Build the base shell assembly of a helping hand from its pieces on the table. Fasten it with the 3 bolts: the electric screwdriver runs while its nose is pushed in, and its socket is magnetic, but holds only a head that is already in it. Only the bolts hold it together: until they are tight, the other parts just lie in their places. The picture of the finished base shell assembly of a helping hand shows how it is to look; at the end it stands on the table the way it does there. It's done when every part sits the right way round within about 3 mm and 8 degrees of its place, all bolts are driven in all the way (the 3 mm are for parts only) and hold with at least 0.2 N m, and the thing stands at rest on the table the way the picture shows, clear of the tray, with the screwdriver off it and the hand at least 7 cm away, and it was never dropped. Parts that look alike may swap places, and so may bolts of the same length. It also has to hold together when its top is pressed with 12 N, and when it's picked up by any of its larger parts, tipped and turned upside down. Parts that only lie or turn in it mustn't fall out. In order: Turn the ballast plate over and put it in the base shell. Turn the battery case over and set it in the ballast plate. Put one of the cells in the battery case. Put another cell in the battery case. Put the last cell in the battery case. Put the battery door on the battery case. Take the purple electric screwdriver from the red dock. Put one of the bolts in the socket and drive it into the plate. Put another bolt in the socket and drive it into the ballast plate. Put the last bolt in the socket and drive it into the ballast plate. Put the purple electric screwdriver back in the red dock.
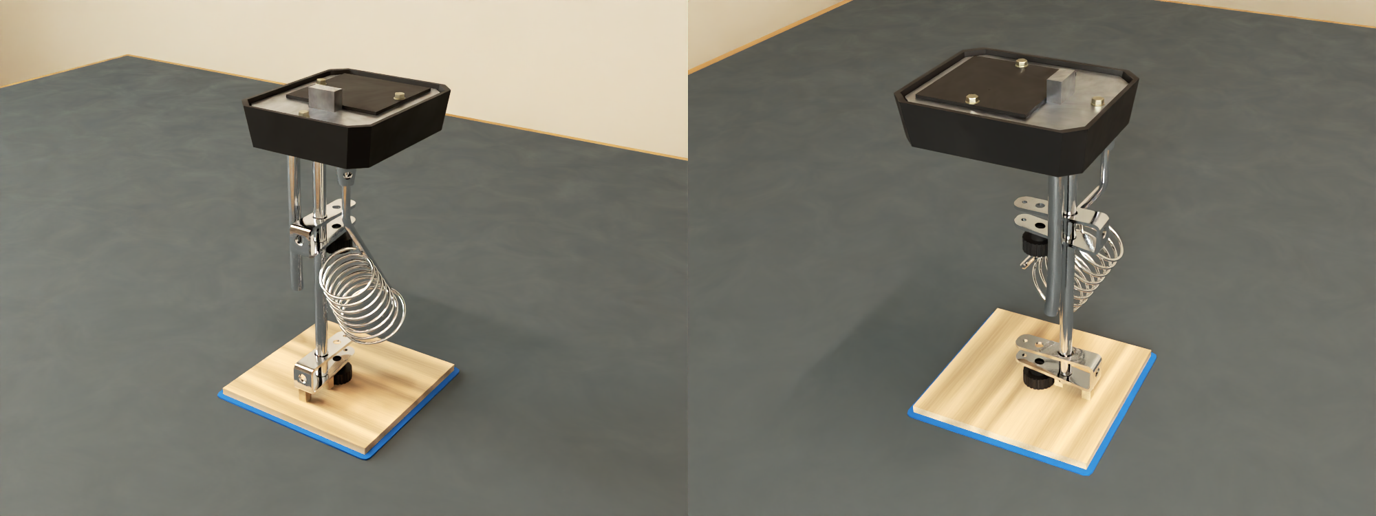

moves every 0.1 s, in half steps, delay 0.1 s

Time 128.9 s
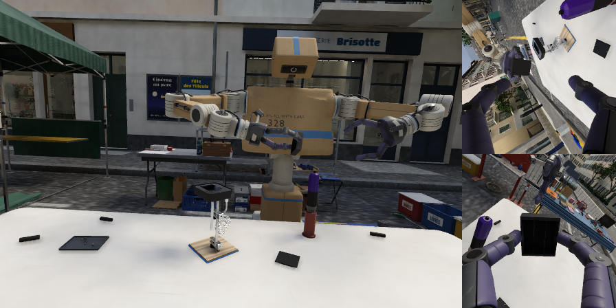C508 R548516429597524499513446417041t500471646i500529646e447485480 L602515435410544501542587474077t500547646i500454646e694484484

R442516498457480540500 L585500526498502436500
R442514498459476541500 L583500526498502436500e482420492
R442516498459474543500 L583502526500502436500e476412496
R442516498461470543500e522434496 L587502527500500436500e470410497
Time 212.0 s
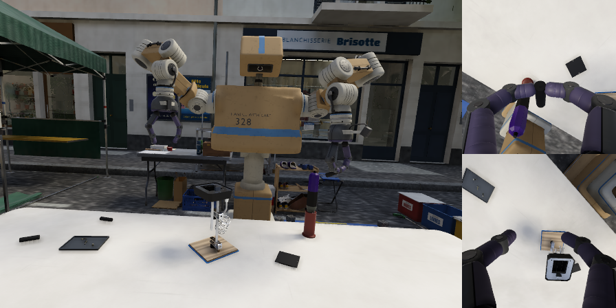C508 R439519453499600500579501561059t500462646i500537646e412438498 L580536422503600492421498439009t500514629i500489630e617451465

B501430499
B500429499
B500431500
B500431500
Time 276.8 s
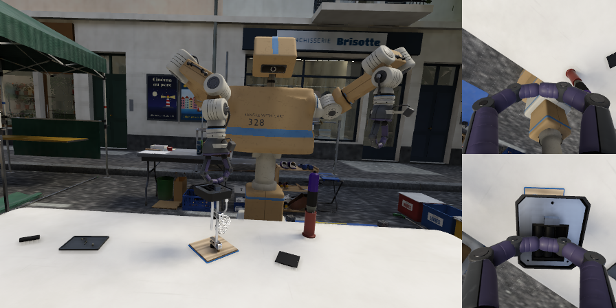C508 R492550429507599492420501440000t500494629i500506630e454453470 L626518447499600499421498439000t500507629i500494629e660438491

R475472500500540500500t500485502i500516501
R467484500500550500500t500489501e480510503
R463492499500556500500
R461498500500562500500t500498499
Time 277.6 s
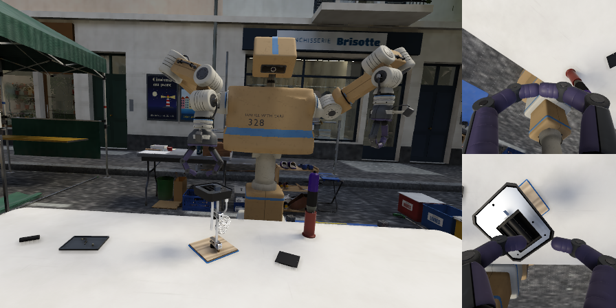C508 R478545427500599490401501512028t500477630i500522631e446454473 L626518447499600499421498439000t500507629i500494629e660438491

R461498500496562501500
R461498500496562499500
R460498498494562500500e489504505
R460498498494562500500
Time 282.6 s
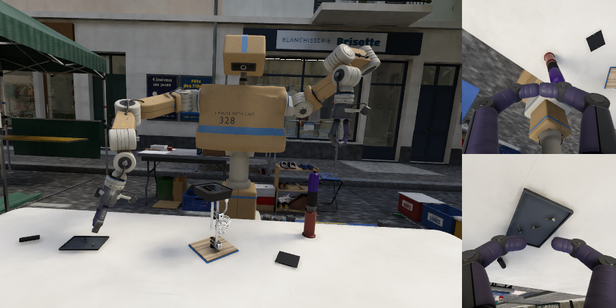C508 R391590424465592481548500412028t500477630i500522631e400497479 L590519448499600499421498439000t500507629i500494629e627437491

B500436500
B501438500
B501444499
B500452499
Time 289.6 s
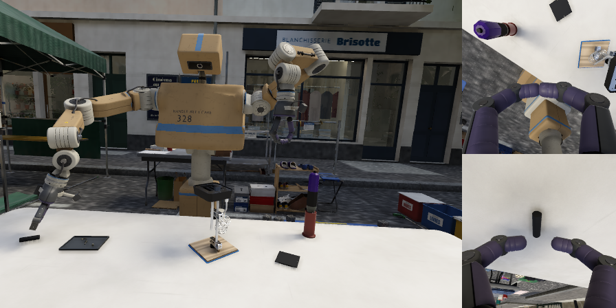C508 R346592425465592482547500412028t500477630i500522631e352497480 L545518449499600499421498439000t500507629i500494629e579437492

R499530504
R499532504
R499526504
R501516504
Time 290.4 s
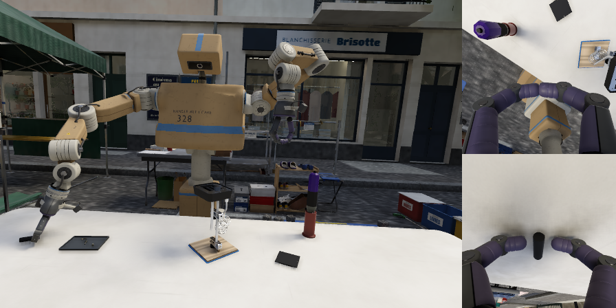C508 R346602426465592481547500412028t500477630i500522631e355503480 L545518449499600499421498439000t500507629i500494629e579437492

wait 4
R501498504500500502500
R501500504
R499500502
R499500502
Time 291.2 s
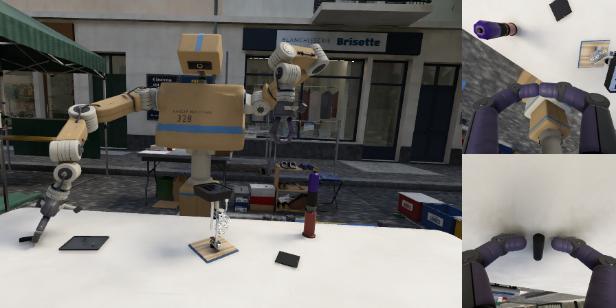C508 R346602426464592482547501412028t500477630i500522631e356504480 L545518449499600499421498439000t500507629i500494629e579437492

R501500504
R501500504
R500502502
R500502502
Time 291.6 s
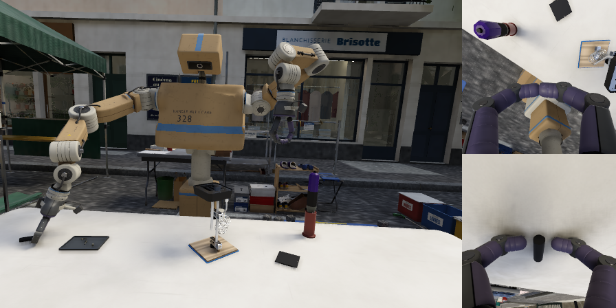C508 R346603426464592482547501412028t500477630i500522631e356504480 L545518449499600499421498439000t500507629i500494629e579437492

R501496504
hold
hold
hold
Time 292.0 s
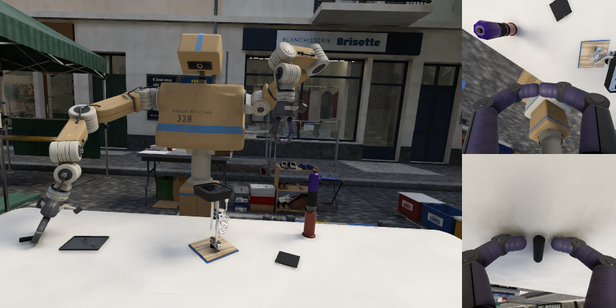C508 R346602426465592482548501412028t500477630i500522631e356504480 L545518449499600499421498439000t500507629i500494629e579437492

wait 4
R500498502t500505500i500495500
R500502502
R499504502i500495500
Rt500503500i500495500
hold
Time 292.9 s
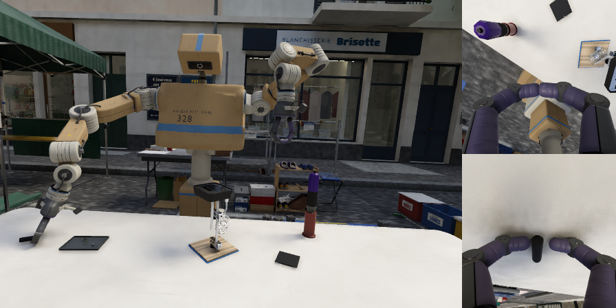C508 R346603425465592481547501412021t500482630i500519630e357504480 L545518449499600499421498439000t500507629i500494629e579437492

Rt500499501i500496501
Rt500497501i500496501
Ri500496501
Ri500496501
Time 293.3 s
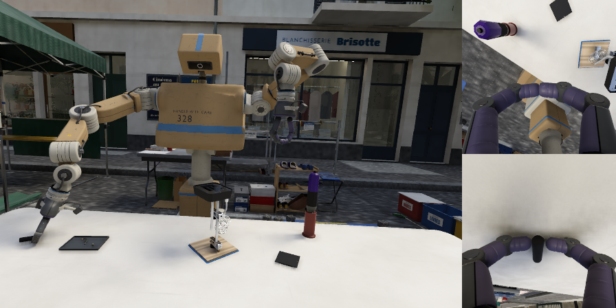C508 R346603426464592481547501412016t500482629i500515630e357504480 L545518449499600499421498439000t500507629i500494629e579437492

Ri500495501
hold
R498500507i500495501
R498498507i500495500
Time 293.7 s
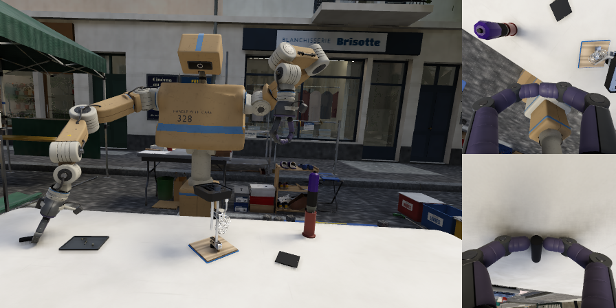C508 R346603425465592481547500412013t500481629i500512630e357504480 L545518449499600499421498439000t500507629i500494629e579437492

R498494507i500495500
R499488504t500502500i500499499
R500482502t500505498i500497497
R500482502t500507497i500495496
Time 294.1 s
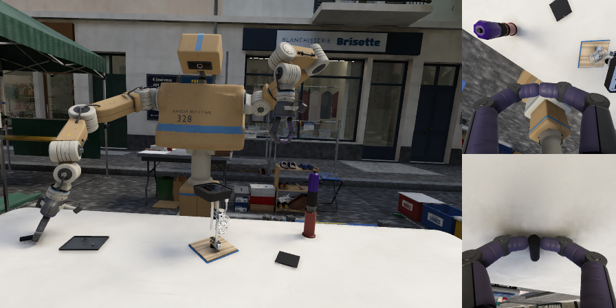C508 R346602426465592482547501412011t500480630i500508631e356504480 L545518449499600499421498439000t500507629i500494629e579437492

hold
R500494502t500506498i500493497
hold
Rt500505498
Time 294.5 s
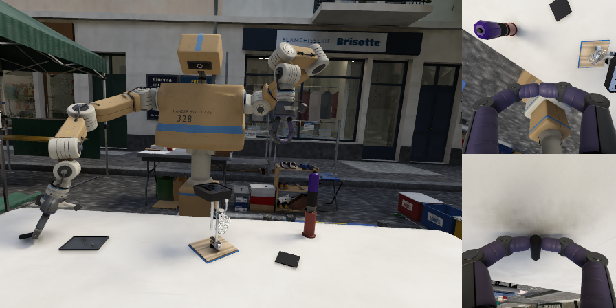C508 R346600426464592482547501412009t500483629i500509630e355503480 L545518449499600499421498439000t500507629i500494629e579437492

Ri500492496
hold
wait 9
R500494502
R500486502500498500500
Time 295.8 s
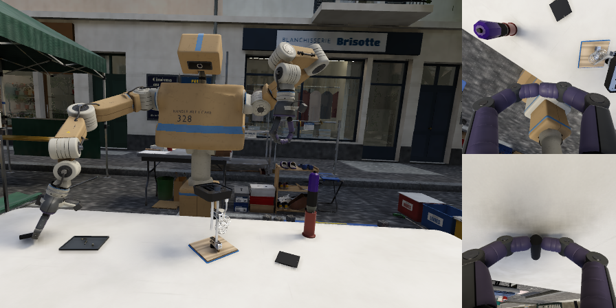C508 R346600426464592482547501412009t500483630i500509631e355503480 L545518449499600499421498439000t500507629i500494629e579437492

R502478501500494500500
R507472502504490501500
R509468504509482502500
R515468502511472503500
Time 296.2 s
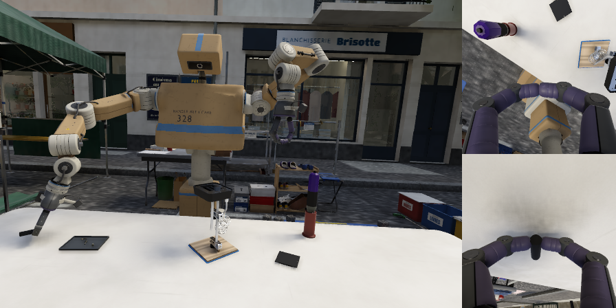C508 R346596426465592481551502414009t500483630i500509631e353500480 L545518449499600499421498439000t500507629i500494629e579437492

R519472503516464504500
R523474500518460506500
R525476500517456504500
R523478502516456504500
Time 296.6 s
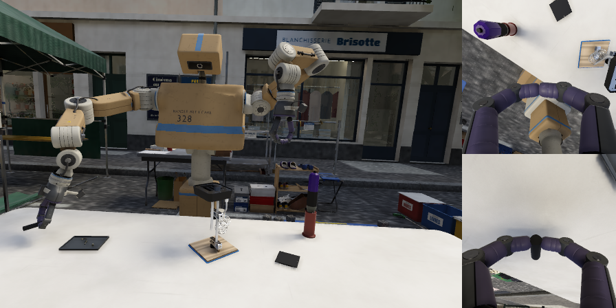C508 R350590426467593482571512431009t500483630i500509631e353496479 L545518449499600499421498439000t500507629i500494629e579437492

R521478503516458504500
R523478502516458504500
R523476502516456504500
R523478502516456504500e513476486
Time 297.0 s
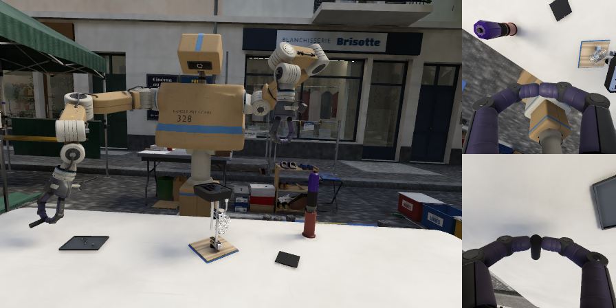C508 R355586425470594483589522460009t500483630i500509631e354492478 L545518449499600499421498439000t500507629i500494629e579437492

R523476502516456504500
R525476502516456504500
R525478502515456502500
R523478502513454503500
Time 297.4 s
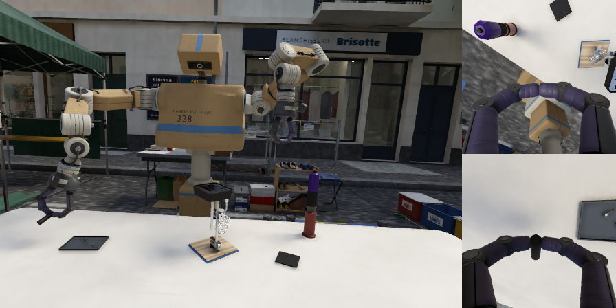C508 R361582425472595484596527495009t500483630i500509631e355487476 L545518449499600499421498439000t500507629i500494629e579438492

R523476500513456503500
R523476500513456503500
R523478502513456503500
R523478502513456503500
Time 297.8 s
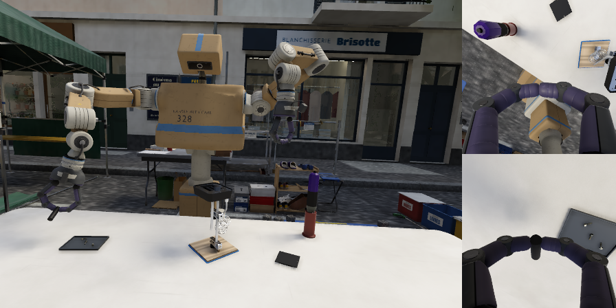C508 R366577425476596484591528530009t500483630i500509631e357483474 L545518449499600499421498439000t500507629i500494629e579438492

R521478503511456503500
R523478502511454503500
R523476502511456503500
R523476502511454503500
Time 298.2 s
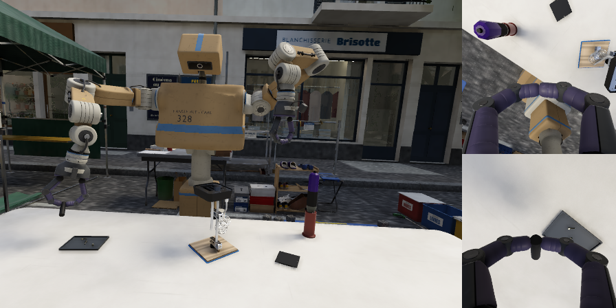C508 R372572425479597485571526565008t500483630i500509631e359478473 L545518449499600499421498439000t500507629i500494629e579438492

R521478501511456501500
R523478502511454501500e515478494
R523478502509454502500 Le497500495
R521476503509454502500
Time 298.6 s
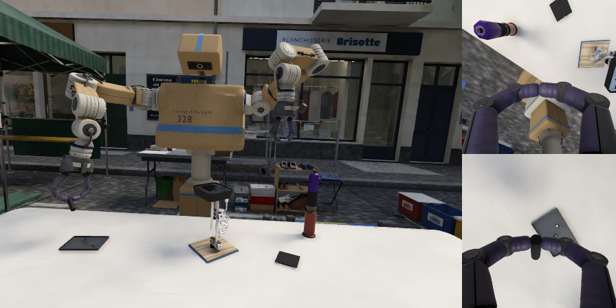C508 R377569424481597486548521585008t500483630i500509631e361475472 L545518449499600499421498439000t500507629i500494629e579438493

R523476500509456502500
R523480502509456502500
R523476502509454502500
R521478503507454502500
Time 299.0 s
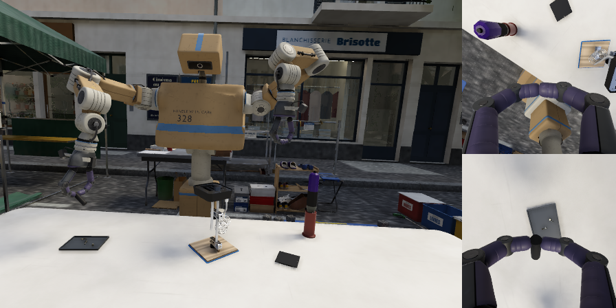C508 R382564424485598487515516598008t500483630i500509631e363469471 L545518449499600499421498439000t500507629i500494629e579437492

R523478502506454500500
R523478502508454500500
R521478501507454502500
R521478501506454500500
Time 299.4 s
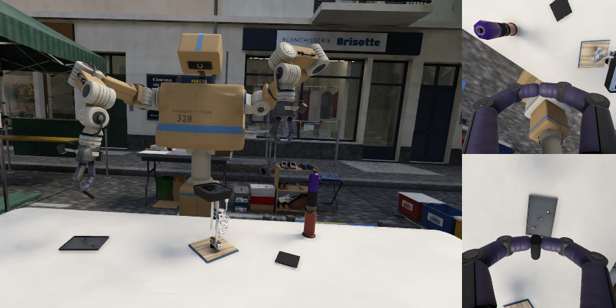C508 R388560424488598487479510597008t500483630i500509631e366466471 L545518449499600499421498439000t500507629i500494629e579437492

R523478502506454500500
R523478502504454501500
R523478502504454501500
R521478501504454501500
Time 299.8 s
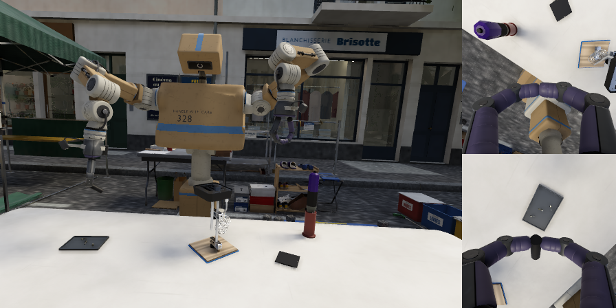C508 R393555424491599488447506584008t500483630i500509631e368462471 L545518449499600499421498439000t500507629i500494629e579437492

R521478503504454501500
R521478503504454501500
R523478502504454499500
R523478500504454499500
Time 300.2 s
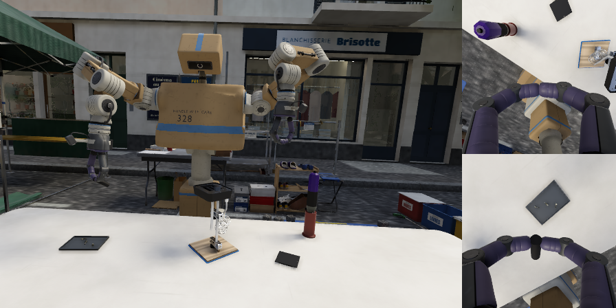C508 R399551424495599489418502557008t500483630i500509631e372457471 L545518449499600499421498439000t500507629i500494629e579437492

R523478502504452499500
R521478503502454500500
R521476503502454500500
R521478503502454500500
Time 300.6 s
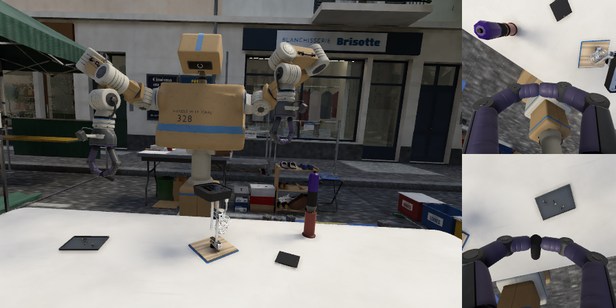C508 R404547424499599490404502529008t500483630i500509631e374454471 L545518449499600499421498439000t500507629i500494629e579437492

R521478503502454500500
R521478503500454500500
R523478500500452500500
R521478503500454500500e516494498
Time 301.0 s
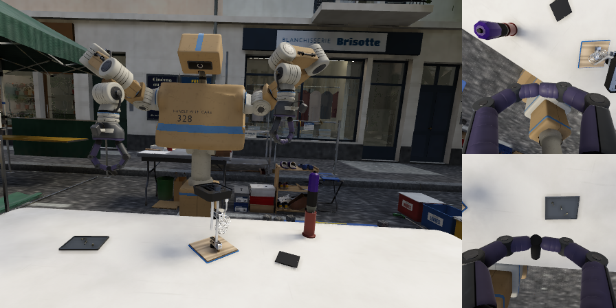C508 R409542424502600491400501494008t500483630i500509631e377451472 L545518449499600499421498439000t500507629i500494629e579437492

R521478503500456498500
R519480501500458498500
R515482502500464500500
R511488503500474500500
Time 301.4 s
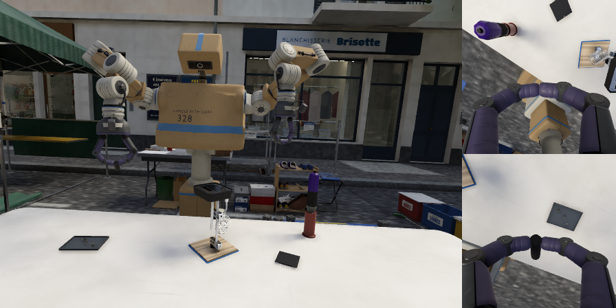C508 R414538424505600492408502461008t500483630i500509631e380448472 L545518449499600499421498439000t500507629i500494629e579437492

R507492502500484500500
R500494502500492500500
R499496502
Ri500493496
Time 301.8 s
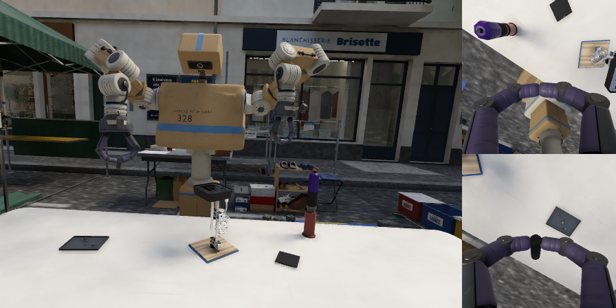C508 R416537424506600493415501448008t500483630i500509631e382447472 L545518449499600499421498439000t500507629i500494629e579437492

hold
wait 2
B500501500
B500507500
B500517500
